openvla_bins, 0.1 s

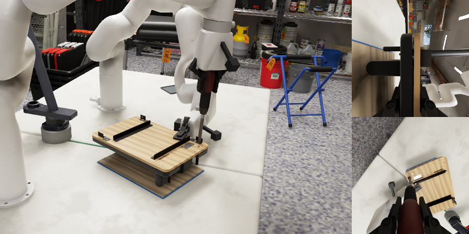R 90 -93 1023, -11 91 40, -88 10 -47, 33. L 14 73 1141, -38 38 -85, 4 -91 -42, 24. Camera 610, 5 -91 -40

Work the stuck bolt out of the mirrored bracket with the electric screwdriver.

127 128 129 128 110 120 4 128 128 128 128 128 128 1
